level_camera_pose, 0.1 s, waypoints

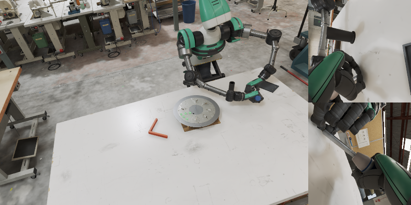R 598 1024 1060, 68 59 -44, 74 -56 38, 0, tips 35 64 103, 20 37 69, 6 36 69, -9 32 64, -22 30 62. L 575 1065 1190, -11 85 -52, 98 0 -21, 0, tips 19 -40 105, 19 -53 107, 7 -45 63, -10 -43 56, -22 -42 51. Base. Camera 1064, -8 66 75, 99 13 0
R650756515568559456574444538000t500500500i500500500m500500500r500500500l500500500 L644766548489585448598500479000t500500500i500500500m500500500r500500500l500500500 B500500500

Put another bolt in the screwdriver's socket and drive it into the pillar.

R650756516567559454574446539000t499502499i501507487m499507488r499510491l500510488 L644767547489585448598500480000t499497499i501506496 B499500500
